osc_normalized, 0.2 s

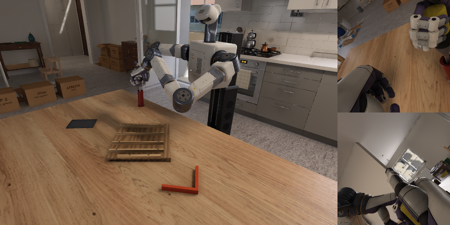R 434 -152 253, -14 97 19, 95 8 30, 0, tips 66 94 80, 21 36 78, 5 36 78, -11 36 77, -29 45 75. L 493 -63 188, 0 0 -100, -77 64 0, 3, tips 17 -34 106, 18 -60 108, 6 -43 75, -10 -40 66, -21 -39 59. Base. Camera 806 1053 564, -38 -82 -43, -91 41 1

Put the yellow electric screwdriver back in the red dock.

[-0.002, -0.007, -0.122, 0.000, 0.000, 0.000, 1.00, 0.000, 0.000, 0.000, 0.000, 0.000, 0.000, 0.000, 0.000, 0.000, 0.000, 0.000, 0.000, 0.000, 0.000, 0.000, 0.000, 0.000, 0.000, 0.000, 0.000, 0.000, 0.94, 0.000, 0.000, 0.000, 0.000, 0.000, 0.000, 0.000, 0.000, 0.000, 0.000, 0.000, 0.000, 0.000, 0.000, 0.000, 0.000, 0.000, 0.000]
